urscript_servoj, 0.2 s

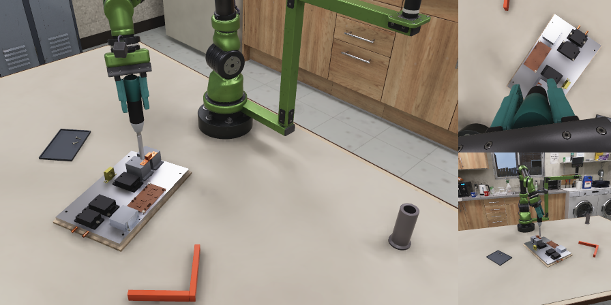R joints 13 -3 14 114 1 72 87, 343 77 236, 14 31 -94, 91 -41 0, 38. Camera 781 890 757, -54 -60 -59, -74 67 0
servoj([0.2281, -0.0477, 0.2493, 1.9875, 0.0217, 1.2644, 1.5107])
rq_move(152)

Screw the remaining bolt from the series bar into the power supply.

servoj([0.1967, 0.0041, 0.2808, 1.9210, -0.0007, 1.2655, 1.5611])
rq_move(255)
